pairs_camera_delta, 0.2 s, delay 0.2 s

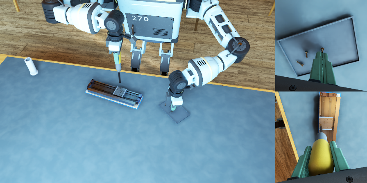R -96 -160 1132, 0 64 76, -12 76 -64, 34. L 185 84 1217, 1 65 76, 10 76 -64, 0. Base. Camera 1013, -1 -65 -76

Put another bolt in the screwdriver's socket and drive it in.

R: position x=+0 y=-1 z=+0 grip=-34 | L: position x=+1 y=-4 z=-5 rotation rx=-0.1 ry=+0.0 rz=+0.1 grip=+12 | base forward=+0 left=+0 turn_left=+0.0
